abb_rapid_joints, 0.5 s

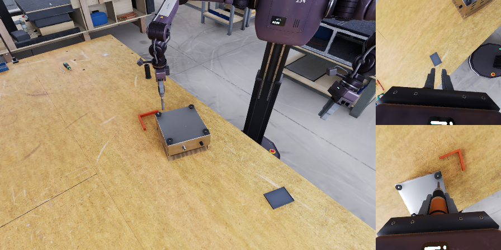R joints 101 73 -118 83 -72 5 -21, 454 -498 1068, 0 -1 -100, -86 -51 0, 32. L joints 101 65 -103 111 -61 3 54, 520 214 1173, 30 -30 -91, -95 -16 -26, 15. Torso joints 924. Base. Camera 1301 -23 1748, -66 -26 -70, -37 93 0
T_ROB_R: MoveAbsJ [101.2,73.1,-118.3,82.9,-72.4,5.0,-20.7], vmax, fine, tool0;
T_ROB_R: g_MoveTo 31.7;
T_ROB_L: MoveAbsJ [101.4,64.6,-102.6,111.1,-61.0,2.6,54.3], vmax, fine, tool0;
T_ROB_L: g_MoveTo 15.4;
Set_torso [924.1];
Set_base [0.0,0.0,0.0];

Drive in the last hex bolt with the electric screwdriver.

T_ROB_R: MoveAbsJ [100.6,72.1,-118.4,80.4,-72.0,5.9,-22.0], vmax, fine, tool0;
T_ROB_R: g_MoveTo 0.4;
